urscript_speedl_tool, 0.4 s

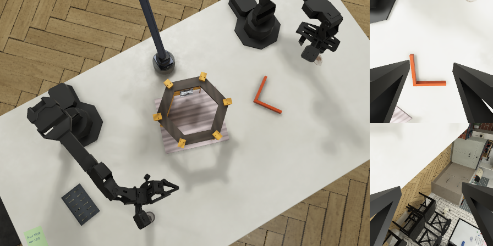R -41 1130 -28, 86 51 1, 48 -82 30, 62. L 471 1146 508, -1 100 0, 86 1 -50, 44. Camera 1414, 0 98 19, 100 0 0

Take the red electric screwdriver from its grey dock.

speedl(in_tool([-0.049, -0.157, -0.130, 0.25, -0.54, -1.13]), a=5) # right
rq_move(15) # right
speedl(in_tool([0.000, 0.000, 0.000, 0.00, 0.00, 0.00]), a=5) # left
rq_move(85) # left
